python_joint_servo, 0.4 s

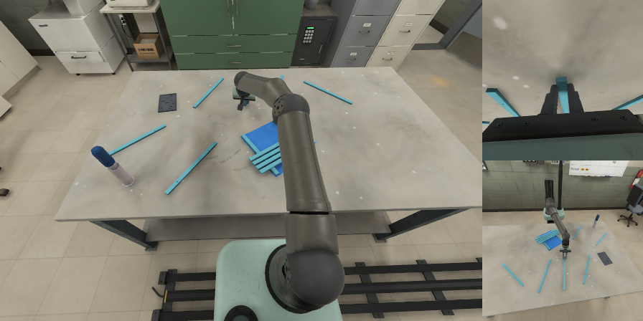R joints 2 70 32 50 -57 43 -133, 847 110 27, 52 -7 -85, 14 99 0, 16. Torso joints 431. Base. Camera 5 149 671, 57 -1 -82, -2 -100 0
arm.servo_j([0.039, 1.213, 0.564, 0.870, -0.995, 0.748, -2.328])
arm.gripper.move(0.016)
torso.move(0.431)
base.move(0.000, 0.000, 0.000)

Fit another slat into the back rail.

arm.servo_j([-0.045, 1.027, 0.447, 1.096, -0.967, 0.864, -1.881])
arm.gripper.move(0.000)
